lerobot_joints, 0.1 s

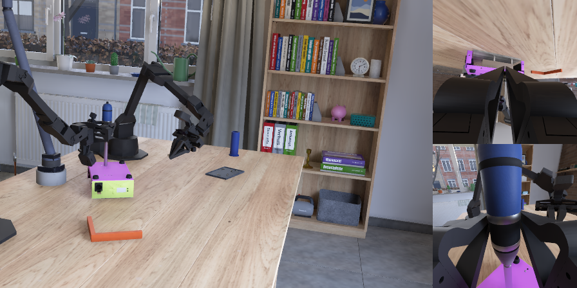R joints 78 15 119 1 -48 -1, 181 71 971, 23 97 8, 97 -23 0, 34. L joints 23 26 91 50 83 59, 380 166 865, -47 -63 -62, 79 -61 2, 2. Camera 897 -1465 1298, -21 95 -22, 97 23 7
{"right_j1.pos": 77.7, "right_j2.pos": 14.9, "right_j3.pos": 118.8, "right_j4.pos": 1.1, "right_j5.pos": -48.3, "right_j6.pos": -0.8, "right_grip.pos": 51, "left_j1.pos": 23.0, "left_j2.pos": 26.2, "left_j3.pos": 91.4, "left_j4.pos": 50.1, "left_j5.pos": 83.0, "left_j6.pos": 58.6, "left_grip.pos": 3}

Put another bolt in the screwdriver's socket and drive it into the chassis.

{"right_j1.pos": 77.7, "right_j2.pos": 14.9, "right_j3.pos": 118.8, "right_j4.pos": 1.1, "right_j5.pos": -48.3, "right_j6.pos": -0.8, "right_grip.pos": 45, "left_j1.pos": 26.3, "left_j2.pos": 26.6, "left_j3.pos": 94.1, "left_j4.pos": 61.0, "left_j5.pos": 84.6, "left_j6.pos": 55.7, "left_grip.pos": 0}
